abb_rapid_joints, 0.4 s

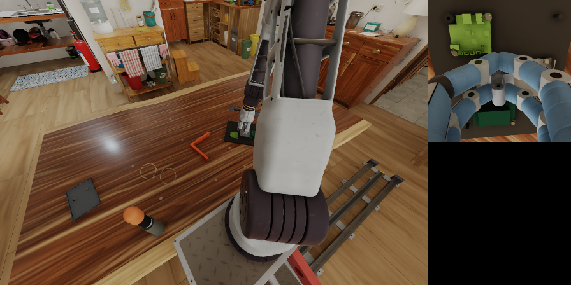R joints 40 36 122 10 17 -5, 664 -298 805, 10 -2 -99, 71 -70 9, 0, tips 18 -4 145, 18 3 145, -18 8 146, -18 -11 146. Torso joints 389. Base. Head -34 50. Camera 284 147 1356, 53 -36 -77, -56 -83 0
MoveAbsJ [40.2,35.8,122.4,10.3,16.7,-5.1], vmax, fine, tool0;
g_MoveTo 0.0;
Set_thumb [18.4,-4.4,145.4];
Set_index [18.4,3.2,145.3];
Set_middle [-18.4,8.0,146.0];
Set_ring [-18.4,-11.4,146.1];
Set_torso [389.0];
Set_base [0.0,0.0,0.0];
Set_head [-34.1,50.0];

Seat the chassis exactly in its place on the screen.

MoveAbsJ [40.2,35.9,122.5,10.5,16.5,-5.3], vmax, fine, tool0;
g_MoveTo 23.6;
Set_thumb [18.4,-20.0,146.4];
Set_index [18.4,19.5,146.1];
Set_middle [-18.4,22.0,146.7];
Set_ring [-18.4,-20.4,145.9];
